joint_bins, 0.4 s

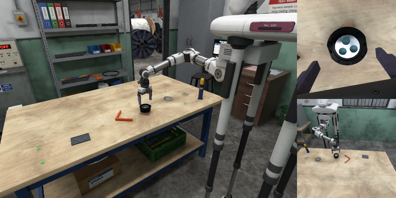R joints 15 98 -108 94 -83 72 63, 713 262 108, 0 0 -100, 22 -98 0, 107. Torso joints 675. Base. Camera -300 898 678, 76 -50 -42, -56 -83 -2

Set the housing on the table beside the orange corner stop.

125 116 118 119 119 119 123 234 128 128 128 128
